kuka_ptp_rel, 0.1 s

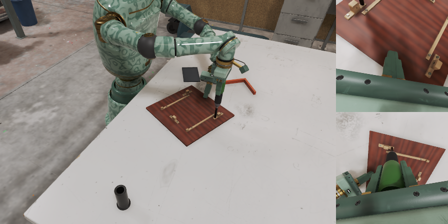R joints 111 27 -94 56 132 -112 66, 661 -246 178, 2 0 -100, 0 -100 0, 36. L joints 81 6 -83 63 115 -56 146, 572 -124 23, -1 -71 -70, -100 1 0, 0. Torso joints 217. Base. Camera 815 -1074 792, -32 66 -68, 90 44 0

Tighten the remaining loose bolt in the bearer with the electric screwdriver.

R: GRIP(0.8)
L: GRIP(0.3)
